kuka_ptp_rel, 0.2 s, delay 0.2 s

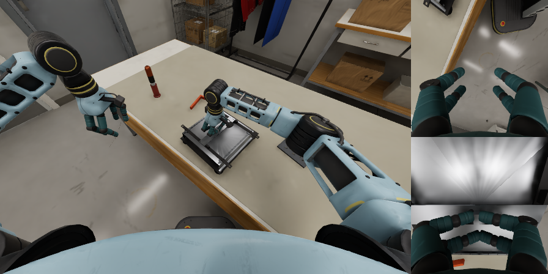R joints 69 14 -77 73 67 -91 -78, 522 -40 85, 1 -2 -100, -70 71 -2, 2, tips 19 -13 107, 19 5 107, -19 5 108, -19 -5 109. L joints 73 69 -58 114 91 -107 34, 422 304 250, 0 1 -100, -98 18 0, 50, tips 19 33 131, 19 -33 131, -19 -33 131, -19 33 131. Torso joints 675. Base. Head 0 55. Camera 126 1 604, 57 0 -82, 0 -100 0

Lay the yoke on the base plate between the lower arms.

R: PTP_REL {A1 -0.08, A2 -0.08, A3 -0.04, A4 -0.08, A5 -0.07, A6 0.09, A7 0.01}
R: GRIP(0.0)
L: GRIP(50.2)
